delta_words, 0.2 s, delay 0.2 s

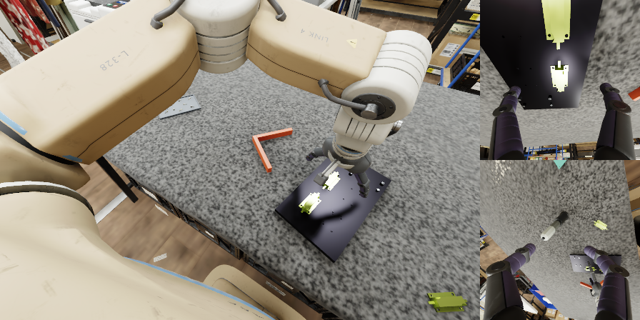R 502 148 24, 18 94 29, -86 29 -42, 80, tips 0 -49 146, 0 48 146. L 233 408 284, 24 94 24, -69 -1 72, 126, tips 0 74 146, 0 -75 147. Base. Head 33 51. Camera 459, 0 78 63, 100 0 0

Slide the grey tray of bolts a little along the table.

R right 0 open 1t500499500i500500500 L left 3 up 9 away 1 cw 2 tipleft 1 close 4t500494500i500506500 B500500500 E500500
